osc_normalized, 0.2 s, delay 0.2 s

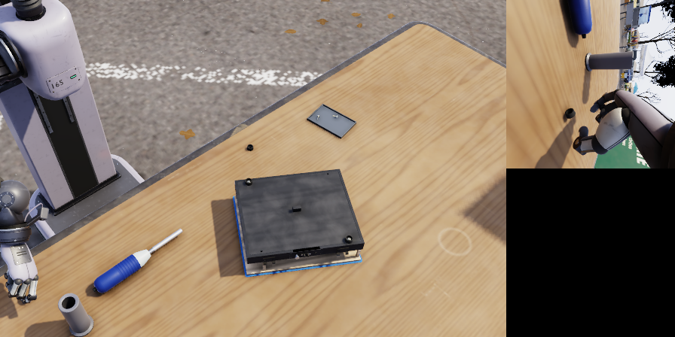R 526 -359 801, -2 -55 -83, 100 0 -2, 19, tips 14 17 90, 14 61 92, 5 36 62, -9 34 55. Base. Camera 1205 -333 1788, -48 43 -77, 66 75 1

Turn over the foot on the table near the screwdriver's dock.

[-0.003, 0.001, -0.080, -0.077, 0.001, 0.005, 0.53, 0.000, 0.000, 0.000, 0.000, 0.000, 0.000, 0.000, 0.000, 0.000, 0.000, 0.000, 0.000, 0.000, 0.000, 0.000]
